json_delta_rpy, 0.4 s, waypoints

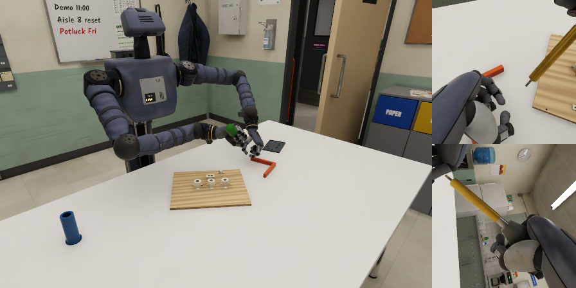R 561 144 181, 90 2 -43, 25 80 55, 0, tips 36 62 104, 19 34 73, 5 33 73, -9 28 69, -21 27 68. L 469 271 55, -11 -49 -86, -99 -3 15, 4, tips 18 -34 107, 18 -60 108, 6 -44 74, -10 -41 65, -22 -39 59. Camera 1186 -616 624, -66 63 -41, 69 73 0

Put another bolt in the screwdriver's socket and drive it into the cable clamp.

{"right": {"position": {"x": -28.2, "y": -17.3, "z": 22.5}, "rotation": {"roll": -28.3, "pitch": -9.2, "yaw": 4.9}, "thumb": {"thumb_x": -1.8, "thumb_y": 3.2, "thumb_z": -1.5}, "index": {"index_x": 2.0, "index_y": 10.0, "index_z": -16.0}, "middle": {"middle_x": -0.9, "middle_y": 12.0, "middle_z": -17.0}, "ring": {"ring_x": -2.2, "ring_y": 15.9, "ring_z": -13.1}, "little": {"little_x": -0.3, "little_y": 11.4, "little_z": -23.5}}, "left": {"position": {"x": -4.4, "y": -28.5, "z": -14.3}, "rotation": {"roll": 5.0, "pitch": -8.8, "yaw": -2.7}, "thumb": {"thumb_x": 0.0, "thumb_y": 0.2, "thumb_z": 0.1}, "index": {"index_x": -0.3, "index_y": 0.1, "index_z": 0.1}, "middle": {"middle_x": 0.0, "middle_y": 1.0, "middle_z": 1.0}, "ring": {"ring_x": 0.1, "ring_y": 1.0, "ring_z": 0.8}, "little": {"little_x": 0.3, "little_y": 0.0, "little_z": -0.1}}}
